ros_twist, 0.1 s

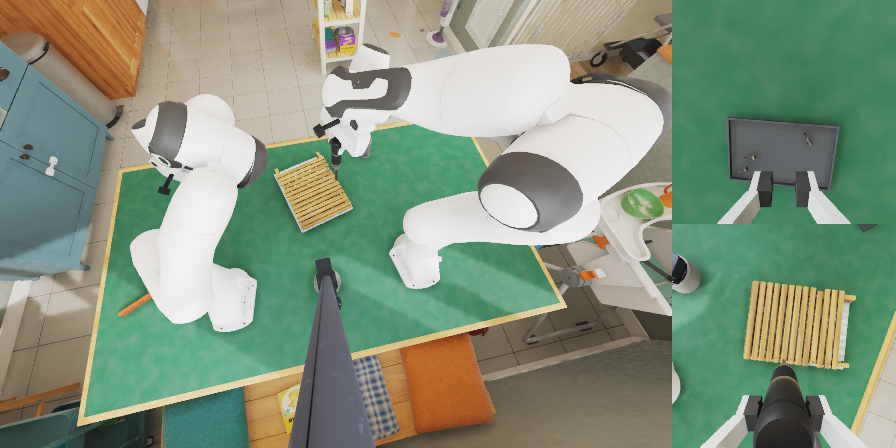R 399 -118 286, -14 37 -92, 93 37 0, 36. L 493 478 76, -21 4 -98, 54 84 -8, 18. Camera -105 -12 887, 35 -7 -93, -21 -98 0

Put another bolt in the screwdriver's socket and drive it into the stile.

right_twist: {linear: {x: 0.000, y: 0.000, z: 0.000}, angular: {x: 0.00, y: 0.00, z: 0.00}}
right_gripper: {position: 0.000}
left_twist: {linear: {x: 0.000, y: 0.082, z: -0.069}, angular: {x: 0.17, y: -0.14, z: 0.22}}
left_gripper: {position: 0.018}
